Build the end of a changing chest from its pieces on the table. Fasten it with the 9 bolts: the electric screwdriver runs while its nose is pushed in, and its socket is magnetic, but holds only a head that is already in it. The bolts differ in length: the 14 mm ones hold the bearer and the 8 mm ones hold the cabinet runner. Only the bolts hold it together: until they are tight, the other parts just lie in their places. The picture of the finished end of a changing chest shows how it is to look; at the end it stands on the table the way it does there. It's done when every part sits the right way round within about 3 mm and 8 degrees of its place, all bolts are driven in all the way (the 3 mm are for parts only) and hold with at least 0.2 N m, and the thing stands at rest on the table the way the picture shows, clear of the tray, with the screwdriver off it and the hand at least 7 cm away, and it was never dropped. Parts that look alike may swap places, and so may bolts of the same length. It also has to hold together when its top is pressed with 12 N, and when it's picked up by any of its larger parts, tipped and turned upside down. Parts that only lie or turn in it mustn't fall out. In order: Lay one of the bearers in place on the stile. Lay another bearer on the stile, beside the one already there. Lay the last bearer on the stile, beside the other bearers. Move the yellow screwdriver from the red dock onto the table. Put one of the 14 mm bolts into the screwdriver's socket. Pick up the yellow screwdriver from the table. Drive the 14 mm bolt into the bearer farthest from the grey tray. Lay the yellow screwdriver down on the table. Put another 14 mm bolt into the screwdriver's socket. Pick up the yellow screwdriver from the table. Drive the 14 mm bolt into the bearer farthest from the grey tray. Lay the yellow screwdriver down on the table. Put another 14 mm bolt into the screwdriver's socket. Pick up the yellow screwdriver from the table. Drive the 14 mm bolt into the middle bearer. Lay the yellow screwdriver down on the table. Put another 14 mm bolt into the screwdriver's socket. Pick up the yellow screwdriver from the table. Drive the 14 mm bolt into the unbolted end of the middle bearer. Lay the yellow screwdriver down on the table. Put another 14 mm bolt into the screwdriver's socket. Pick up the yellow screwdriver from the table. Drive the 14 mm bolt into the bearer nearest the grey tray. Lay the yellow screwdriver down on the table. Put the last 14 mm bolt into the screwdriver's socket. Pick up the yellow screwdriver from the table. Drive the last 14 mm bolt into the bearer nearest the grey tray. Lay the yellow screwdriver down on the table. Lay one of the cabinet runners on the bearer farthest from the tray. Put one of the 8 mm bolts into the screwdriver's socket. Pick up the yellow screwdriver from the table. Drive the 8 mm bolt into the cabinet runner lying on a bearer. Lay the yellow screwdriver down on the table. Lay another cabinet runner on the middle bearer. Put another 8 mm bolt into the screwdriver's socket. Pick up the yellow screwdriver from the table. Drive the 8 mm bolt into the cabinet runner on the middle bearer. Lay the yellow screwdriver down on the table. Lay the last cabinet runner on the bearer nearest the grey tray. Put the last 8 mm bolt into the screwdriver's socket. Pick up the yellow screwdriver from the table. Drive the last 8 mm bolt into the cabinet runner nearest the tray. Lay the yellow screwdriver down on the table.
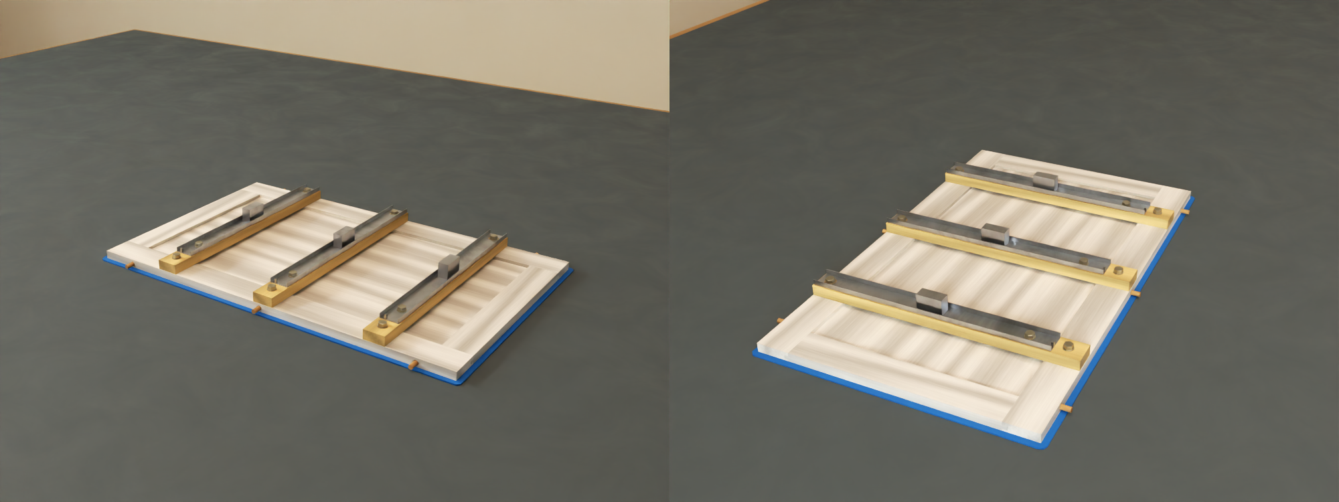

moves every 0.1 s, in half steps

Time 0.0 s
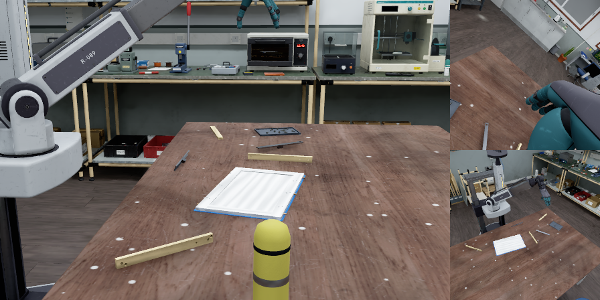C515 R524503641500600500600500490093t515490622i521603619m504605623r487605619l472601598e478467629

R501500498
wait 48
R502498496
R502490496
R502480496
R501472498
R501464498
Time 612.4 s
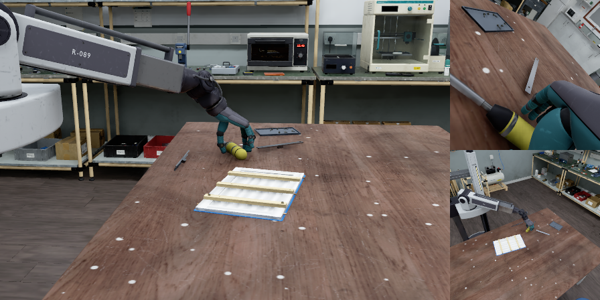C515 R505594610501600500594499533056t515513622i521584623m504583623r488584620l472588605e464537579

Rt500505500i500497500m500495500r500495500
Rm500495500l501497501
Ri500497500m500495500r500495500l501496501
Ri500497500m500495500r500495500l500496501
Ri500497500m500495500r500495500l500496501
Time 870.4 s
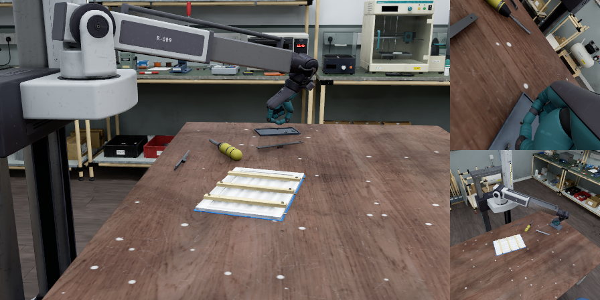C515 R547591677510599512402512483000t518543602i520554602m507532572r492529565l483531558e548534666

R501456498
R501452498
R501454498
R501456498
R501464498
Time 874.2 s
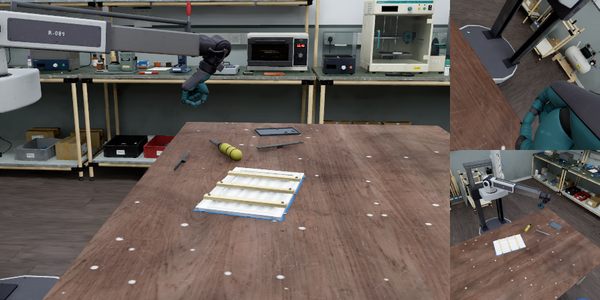C515 R473577685510599512402512483000t518543602i520554602m507532572r492529565l483531558e473521673

hold
hold
hold
hold
hold
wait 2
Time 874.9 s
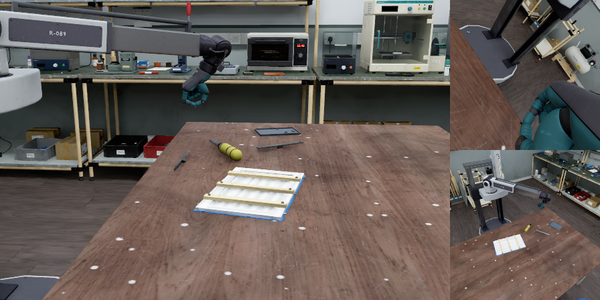C515 R472576685510599512402512483000t518543602i520554602m507532572r492529565l483531558e473520673

hold
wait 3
R502500496500502500500
R501500494500508500500
R503502490499514497500
R504502484497524496500
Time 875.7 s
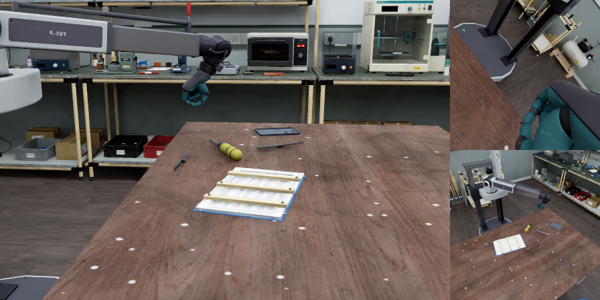C515 R473577684512599511402513489000t518543602i520554602m507532572r492529565l483531558e473520671

R506504480497532496500
R505504478497536496500
R506504476497536496500
R506504476497538496500
R507504477496538495500
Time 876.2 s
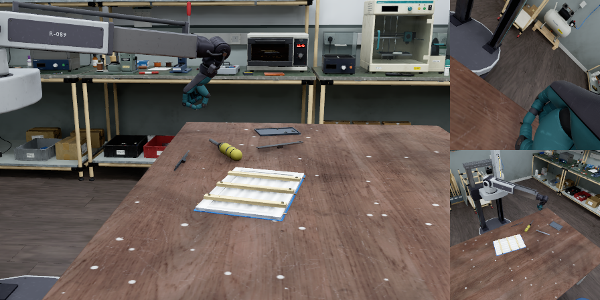C515 R474578677518598502404517524000t518543602i520554602m507532572r492529565l483531558e472521661

R506504479496536495500
R506506479495536497500
R507506477495536497500
R507504477496536498500
R507504477496538498500
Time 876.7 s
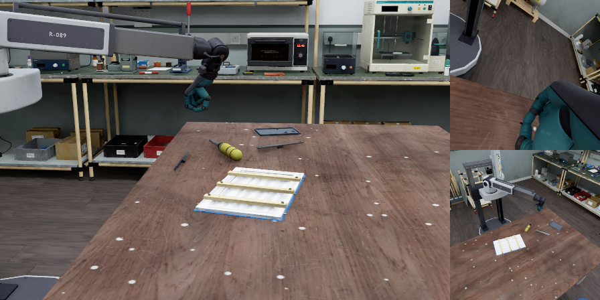C515 R476580672519598491418521553000t518543602i520554602m507532572r492529565l483531558e470522653

R507506477495538497500
R507506477494536499500
R507504477494536499500t501503498
R507504477496536500500
R507506477496536500500
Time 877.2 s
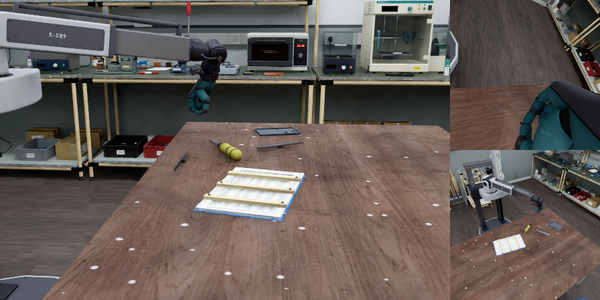C515 R478581665515597480441525577000t518543602i520554602m507532572r492529565l483531558e468522646

R509506478496536500500
R509504478494538499500
R509504478494538499500
R508504475495536502500
R508506475496536503500
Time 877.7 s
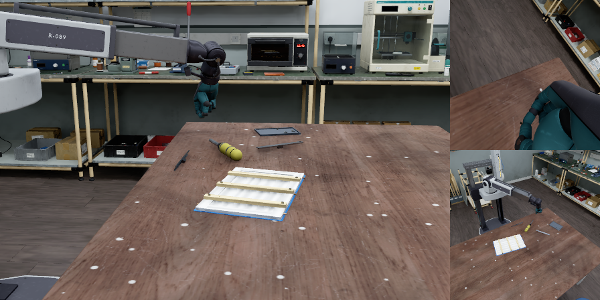C515 R480583659505596471470529591000t518543602i520554602m507532572r492529565l483531558e466523640

R510506476495536502500
R509504478495536502500
R509504478496536503500
R510504476496536503500
R511506474495538504500
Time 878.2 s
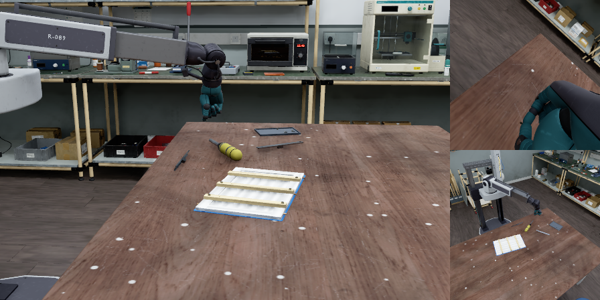C515 R481584654494594468498532595000t518543602i520554602m507532572r492529565l483531558e466524634

R508506475495538504500
R508506475495536504500
R510504476496536503500
R511506474496536503500
R509506473497536505500
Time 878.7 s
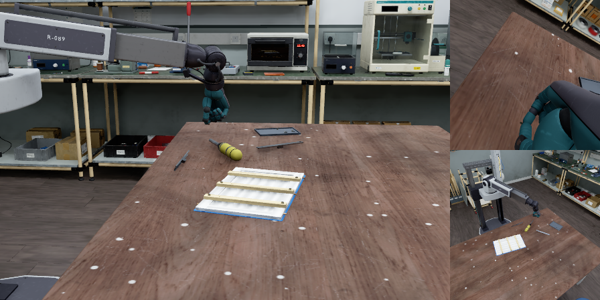C515 R483586648479593469529536588000t518543602i520554602m507532572r492529565l483531558e466525628

R508506475497536505500
R508506475497536505500
R509506473497538505500
R509504473500538504500t500503498
R508504475500536504500
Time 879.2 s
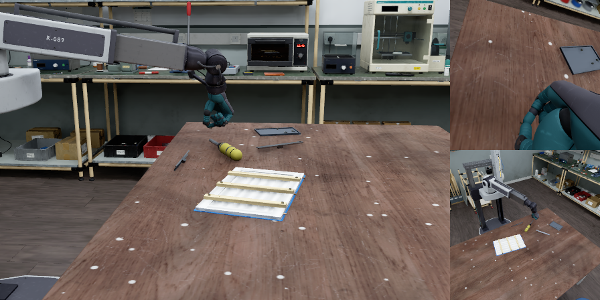C515 R485587641463591479558540571000t518543602i520554602m507532572r492529565l483531558e467527622

R509504473499536506500
R509506473499536506500
R509506473500536504500
R508506475500536504500
R508506475500534504500
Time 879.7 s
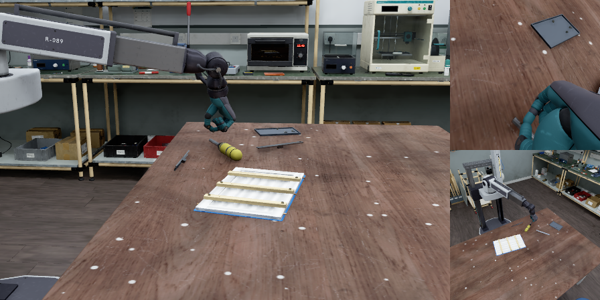C515 R487589635454588491575544550000t518543602i520554602m507532572r492529565l483531558e467528616

R506508480500526504500
R505510487501516503500
R502508492500508500500
R500504496
hold
